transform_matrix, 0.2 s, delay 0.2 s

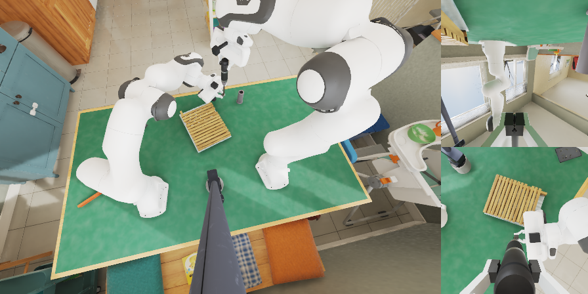R 509 -161 367, -24 34 -91, 82 57 0, 36. L 518 -153 141, -76 -64 -8, 65 -76 0, 3. Camera -105 -12 887, 35 -7 -93, -21 -98 0
right matrix: -0.520 0.820 -0.238 0.509 0.745 0.572 0.343 -0.161 0.418 0.001 -0.909 0.367; gripper: 0.036
left matrix: 0.061 0.646 -0.761 0.518 0.052 -0.764 -0.644 -0.153 -0.997 0.000 -0.080 0.141; gripper: 0.003

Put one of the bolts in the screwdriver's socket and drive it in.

right matrix: -0.520 0.820 -0.238 0.510 0.745 0.572 0.342 -0.161 0.417 0.000 -0.909 0.361; gripper: 0.000
left matrix: 0.061 0.646 -0.761 0.518 0.051 -0.764 -0.643 -0.153 -0.997 0.000 -0.080 0.142; gripper: 0.005
